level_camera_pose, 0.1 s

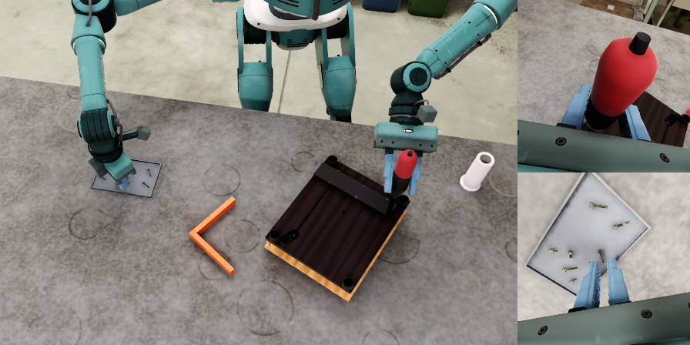R -315 1037 642, 1 100 1, 68 0 -73, 11. L 273 857 516, -10 51 -86, -99 2 13, 34. Base. Camera 1830, 0 84 54, 100 0 0
R421759410501600501568500427011 L568714379490551414401502513034 B500500500

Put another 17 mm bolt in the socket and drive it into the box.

R421759411501600501568500427011 L568714379489550414401500513010
